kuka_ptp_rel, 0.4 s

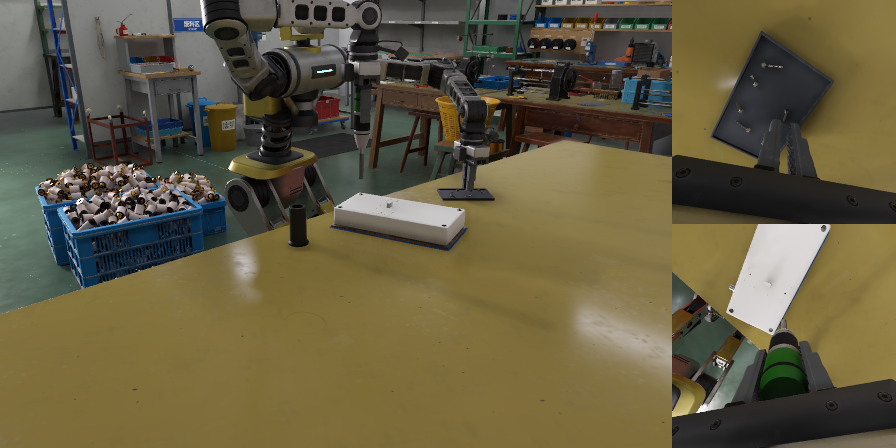R joints 142 52 -124 115 -59 87 8, 365 -225 281, 0 1 -100, 71 -70 0, 37. L joints 84 35 -100 87 -94 75 104, 490 168 39, 1 -1 -100, 78 -62 1, 9. Torso joints 354. Base. Camera 976 -1280 490, -51 78 -36, 84 54 0

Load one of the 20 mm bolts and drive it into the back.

R: GRIP(26.5)
L: PTP_REL {A1 -0.40, A2 -0.22, A3 -0.15, A4 -0.42, A5 -0.21, A6 -0.39, A7 -1.63}
L: GRIP(9.7)
